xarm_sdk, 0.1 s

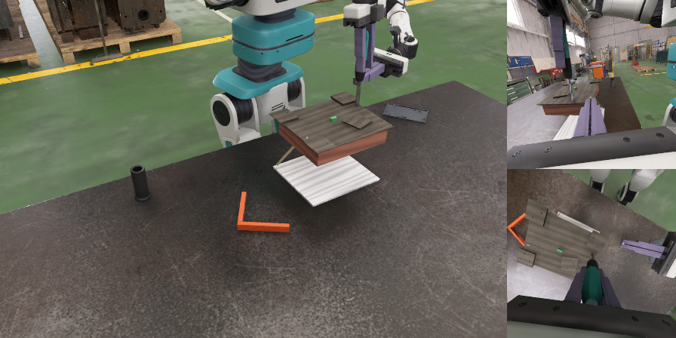R 471 -79 312, 15 1 -99, -7 100 0, 26. L 399 11 214, 0 -99 -14, -100 0 0, 2. Base. Camera 1111 -1067 802, -60 54 -59, 67 74 0
right.set_servo_cartesian([470.8, -79.1, 311.8, 179.8, 8.9, -176.2])
right.set_gripper_position(176)
left.set_servo_cartesian([399.2, 11.4, 214.2, 179.6, -82.2, -89.8])
left.set_gripper_position(11)
base.move(0.0, 0.0, 0.0)

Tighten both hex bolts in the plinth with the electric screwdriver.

right.set_servo_cartesian([471.1, -79.3, 311.7, 180.0, 7.9, -176.2])
right.set_gripper_position(0)
left.set_servo_cartesian([399.3, 11.4, 213.8, 179.4, -82.2, -89.6])
left.set_gripper_position(1)
